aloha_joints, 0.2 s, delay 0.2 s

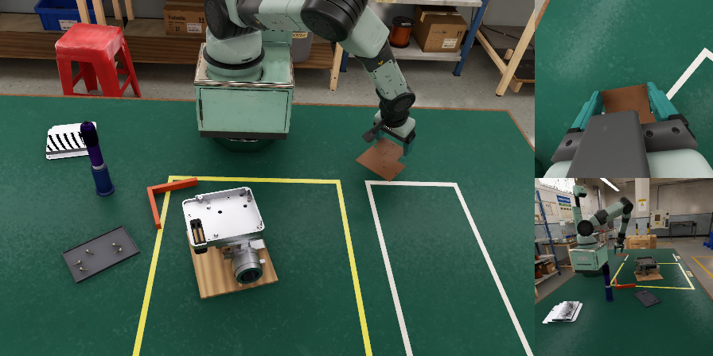R joints -31 63 43 113 -55 16 -28, 116 421 74, -31 27 -91, 70 72 -2, 81. Camera 1090 14 869, -72 4 -70, 1 100 5
[-0.540, 1.097, 0.755, 1.975, -0.965, 0.287, -0.493, 0.86]

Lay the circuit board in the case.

[-0.377, 0.943, 0.797, 2.083, -0.786, 0.400, -0.272, 0.74]
